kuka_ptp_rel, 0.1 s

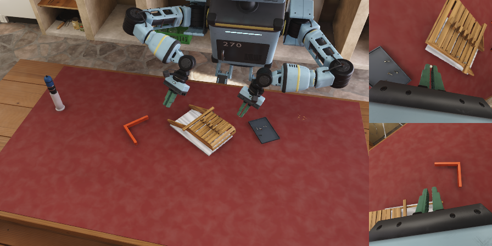R joints 141 49 -124 127 -125 84 -66, 515 -296 168, 53 -36 -77, -53 -85 3, 10. L joints 111 36 -95 122 -118 63 -104, 454 40 105, 27 -37 -89, -32 -90 28, 6. Torso joints 389. Base. Camera 1567 51 1241, -65 -17 -74, -21 98 -3

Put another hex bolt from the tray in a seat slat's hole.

R: PTP_REL {A1 -0.18, A2 1.15, A3 -0.48, A4 -0.37, A5 -0.84, A6 -0.81, A7 -0.96}
L: PTP_REL {A1 0.66, A2 -2.16, A3 -0.87, A4 0.23, A5 -4.61, A6 1.36, A7 -0.43}
L: GRIP(0.3)
